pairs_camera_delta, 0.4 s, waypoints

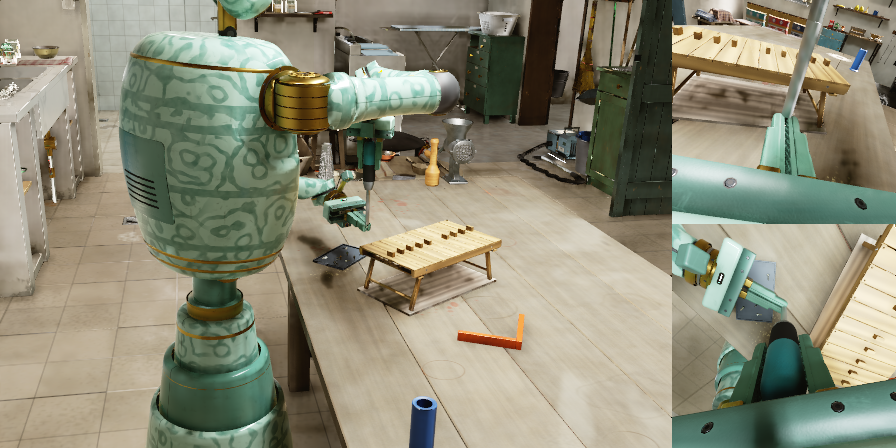R 83 -150 1830, -2 94 34, 97 10 -23, 31. L 74 5 1895, 53 45 -72, -84 16 -51, 2. Base. Camera 1507, 2 -94 -34

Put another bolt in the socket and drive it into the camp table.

R: position x=+0 y=-1 z=-1 rotation rx=+0.0 ry=+0.0 rz=+0.0 grip=-31 | L: position x=+1 y=-1 z=-1 rotation rx=-0.2 ry=+0.0 rz=-0.1 grip=+13
